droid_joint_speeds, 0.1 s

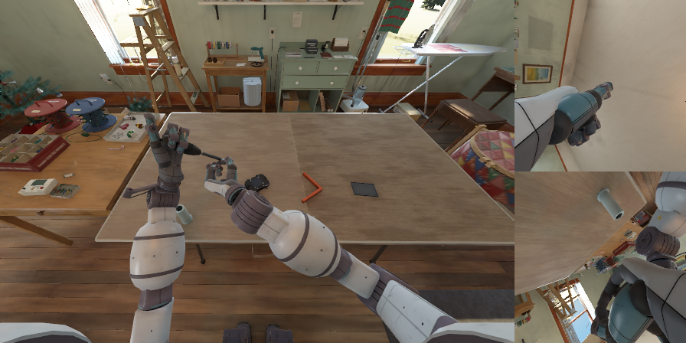R joints 36 21 -55 130 -12 -49 -81, 580 128 1060, 98 10 16, -1 88 -47, 0, tips 28 50 133, 28 66 135, 9 56 79. L joints 13 6 8 117 148 -54 2, 493 185 1221, -29 -65 70, -91 -4 -42, 0, tips 87 -116 98, 31 -57 101, 7 -51 92. Torso joints 522. Base. Head 0 50. Camera 161 0 1491, 64 0 -77, 0 -100 0

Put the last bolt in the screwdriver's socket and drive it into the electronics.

[-0.02, -0.02, 0.02, -0.03, 0.00, 0.03, -0.02, 1.00, 0.000, 0.000, 0.000, 0.000, 0.000, 0.000, 0.000, 0.000, 0.000, 0.00, 0.00, 0.00, 0.00, 0.00, 0.00, 0.00, 1.00, 0.000, 0.000, 0.000, 0.000, 0.000, 0.000, 0.000, 0.000, 0.000, 0.001, 0.000, 0.000, 0.00, 0.00, 0.00]
